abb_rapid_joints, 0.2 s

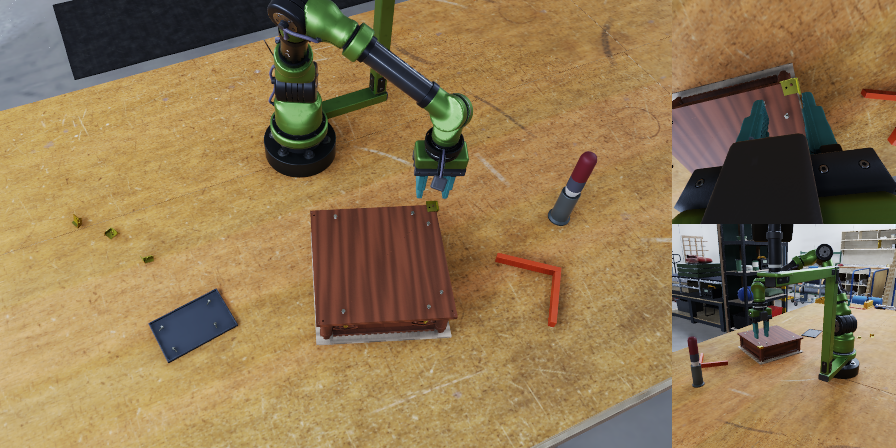R joints 28 23 63 111 -42 73 -131, 329 155 147, -3 1 -100, 41 91 -1, 40. Camera 943 -341 1097, -53 24 -81, 41 91 1
MoveAbsJ [27.7,23.4,63.1,110.7,-42.2,72.6,-131.3], vmax, fine, tool0;
g_MoveTo 39.9;

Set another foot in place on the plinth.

MoveAbsJ [30.5,22.0,61.6,107.4,-38.9,82.1,-131.1], vmax, fine, tool0;
